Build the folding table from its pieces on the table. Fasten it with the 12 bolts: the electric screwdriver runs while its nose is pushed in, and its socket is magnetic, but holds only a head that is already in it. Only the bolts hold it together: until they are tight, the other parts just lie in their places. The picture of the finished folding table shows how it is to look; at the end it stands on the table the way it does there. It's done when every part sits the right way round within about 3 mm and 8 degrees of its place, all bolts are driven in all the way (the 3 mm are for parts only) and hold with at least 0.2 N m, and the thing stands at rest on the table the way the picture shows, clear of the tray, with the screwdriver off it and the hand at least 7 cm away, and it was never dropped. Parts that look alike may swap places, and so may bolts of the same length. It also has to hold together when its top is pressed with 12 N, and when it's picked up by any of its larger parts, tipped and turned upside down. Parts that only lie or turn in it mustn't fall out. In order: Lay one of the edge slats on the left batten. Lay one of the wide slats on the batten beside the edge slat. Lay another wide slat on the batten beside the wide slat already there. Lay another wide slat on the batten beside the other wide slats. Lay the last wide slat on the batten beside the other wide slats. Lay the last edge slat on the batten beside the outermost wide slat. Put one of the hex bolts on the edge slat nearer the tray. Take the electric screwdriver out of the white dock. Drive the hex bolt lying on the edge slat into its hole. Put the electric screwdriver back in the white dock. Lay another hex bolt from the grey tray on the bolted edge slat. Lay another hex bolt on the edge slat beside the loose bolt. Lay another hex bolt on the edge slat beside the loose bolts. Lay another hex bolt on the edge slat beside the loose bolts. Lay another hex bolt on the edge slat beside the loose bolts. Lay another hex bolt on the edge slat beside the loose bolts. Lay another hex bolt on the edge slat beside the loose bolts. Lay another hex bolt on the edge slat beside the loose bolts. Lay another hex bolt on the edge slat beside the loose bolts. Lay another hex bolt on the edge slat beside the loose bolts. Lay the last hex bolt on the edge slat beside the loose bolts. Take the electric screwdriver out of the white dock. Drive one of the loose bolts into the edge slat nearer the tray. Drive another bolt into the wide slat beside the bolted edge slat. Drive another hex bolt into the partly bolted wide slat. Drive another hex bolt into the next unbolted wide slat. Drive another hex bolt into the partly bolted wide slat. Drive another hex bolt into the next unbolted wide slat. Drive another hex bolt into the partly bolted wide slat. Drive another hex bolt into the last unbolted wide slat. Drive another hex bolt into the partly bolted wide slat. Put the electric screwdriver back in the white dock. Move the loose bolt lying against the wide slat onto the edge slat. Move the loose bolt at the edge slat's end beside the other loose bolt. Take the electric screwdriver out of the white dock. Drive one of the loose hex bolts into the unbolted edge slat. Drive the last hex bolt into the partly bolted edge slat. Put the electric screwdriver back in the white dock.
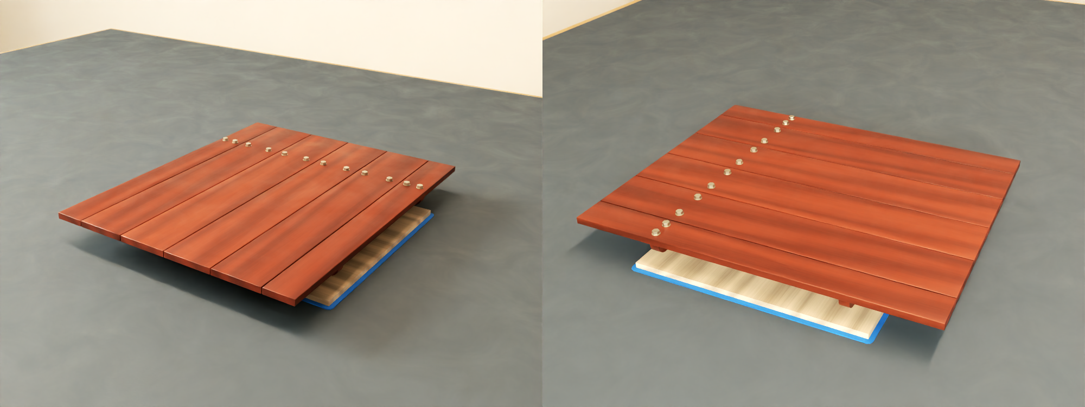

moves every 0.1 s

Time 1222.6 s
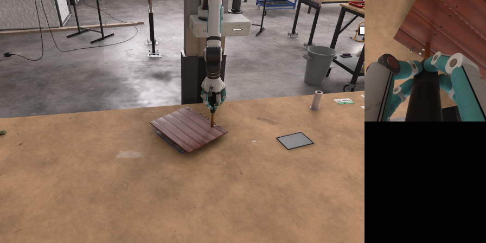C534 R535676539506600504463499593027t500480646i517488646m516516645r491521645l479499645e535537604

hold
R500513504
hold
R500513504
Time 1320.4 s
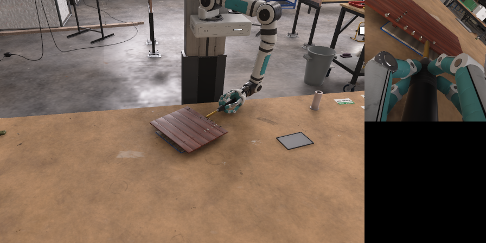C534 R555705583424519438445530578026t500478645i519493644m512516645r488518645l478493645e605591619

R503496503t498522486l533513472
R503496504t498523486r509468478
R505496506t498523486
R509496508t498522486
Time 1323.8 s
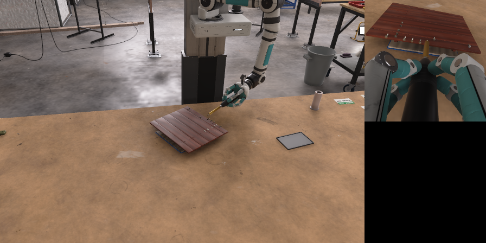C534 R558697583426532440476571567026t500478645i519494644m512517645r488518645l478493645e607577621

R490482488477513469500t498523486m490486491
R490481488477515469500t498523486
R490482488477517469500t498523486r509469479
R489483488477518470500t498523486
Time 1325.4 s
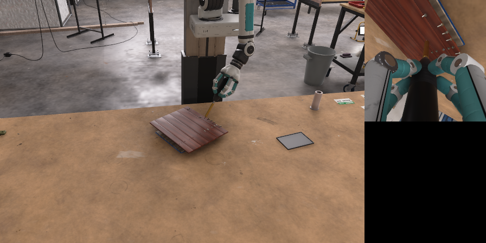C534 R543673562451577460558495419026t500478645i519493644m512517645r488518645l478493645e564528615

R489488488486531477500t498523486r510467477
R488488488487532478500t498523486
R489489487488532478500t498522486r510468477
R489491487489533479500t498522487
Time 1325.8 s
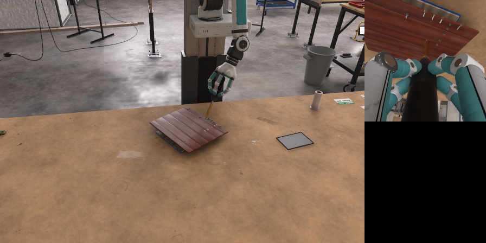C534 R539669556460585466508466406026t500478645i519493644m512516645r488518645l478493645e556523617

R489492487490534480500t498523486
R489493487491534480500t498523486r510467476
R488493487492535481500t498522487
R488494486493536482500t498522487r510468477
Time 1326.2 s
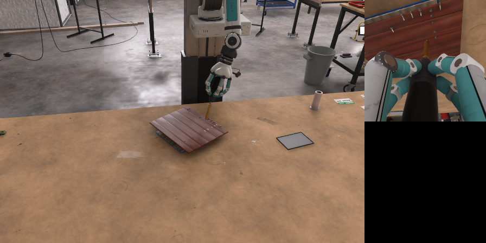C534 R535667550469591473451461422026t500478645i519493644m512516645r488518645l478493645e548522617

R488495486494536483500t498522486m490486490
R488496486495537484500t498523486
R488496487496538484500t498523486r510467477
R488495487496538485500t498522487
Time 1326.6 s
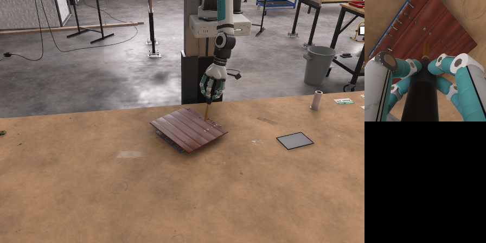C534 R531666544479596482410474464026t500478645i519493644m512516645r488518645l478493645e542523615

R488495488497538486500t498522487r510468477
R488496488499538487500t498523486
R488496487500539488500t498523486
R488495486501539488500t498523486
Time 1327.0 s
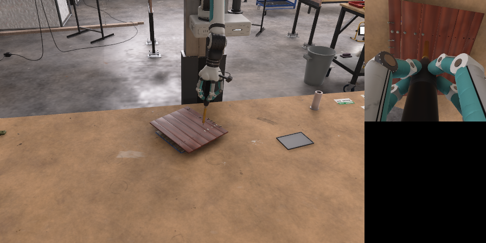C534 R526665538489599490402491520026t500478645i519493644m512516645r488518645l478493645e537526612

R489495487502539489500t498523486
R489496487503540490500t498523486
R489497487504540491500t498523486
R489497487505539492500t498523486
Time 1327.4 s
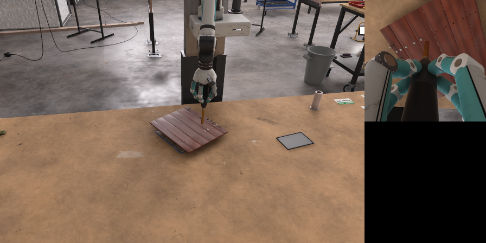C534 R522664532500600499430501571026t500478645i519493644m512516645r488518645l478493645e531531608

R489500488506537494500t498523486
R490505490506534495500t498523486
R494512495504522497500t498523486
R498516499501509499500t498523486m489486490
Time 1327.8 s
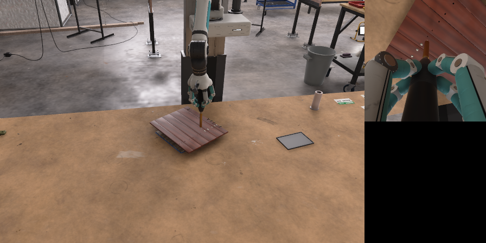C534 R519668528507600505464498593026t500478645i519493644m512516645r488518645l478493645e527539603

R500511501t498523486
Rt498523486
Rt498523486
Rt498523486
Rt498523486
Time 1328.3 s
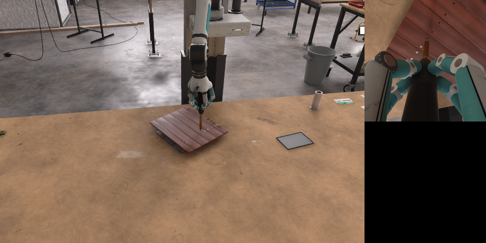C534 R519670528507600504464499593026t500478645i519493644m512516645r488518645l478493645e527541602

Rt498523486
Rt498523486
Rt498523486
Rt498523486
Rt498523486
Rt498523486
R500500500t498523486
R499502499t498523486
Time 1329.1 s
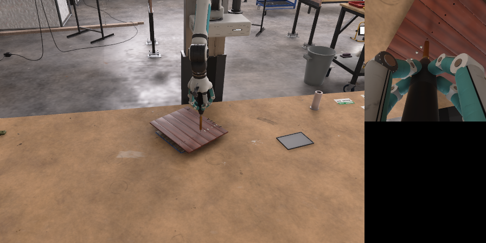C534 R519671528507600504464499593026t500478645i519493644m512517645r488518645l478493645e527541602

R499503499t498523486
R499502500t498523486
R499501501t498523486
R500501501t498523486
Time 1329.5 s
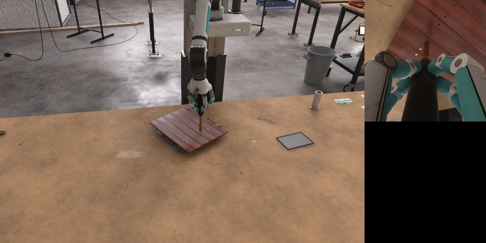C534 R519672528507600504464499593026t500478645i519493644m512517645r488518645l478493645e527543601

R500502501t498523486
R500502501t498523486
R500501501t498523486
Rt498523486
